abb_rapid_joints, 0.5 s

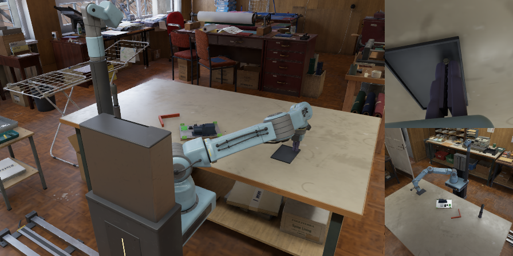R joints 50 75 65 62 -92 92 160, 661 -285 783, 0 0 -100, -4 -100 0, 2. Torso joints 429. Base. Camera -696 -570 1543, 75 49 -44, 54 -84 -2
MoveAbsJ [50.0,74.6,65.4,61.9,-91.8,91.9,160.3], vmax, fine, tool0;
g_MoveTo 1.6;
Set_torso [429.1];
Set_base [0.0,0.0,0.0];

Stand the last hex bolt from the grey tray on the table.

MoveAbsJ [50.8,73.8,66.1,63.5,-92.0,92.2,143.6], vmax, fine, tool0;
g_MoveTo 0.5;
Set_torso [427.8];
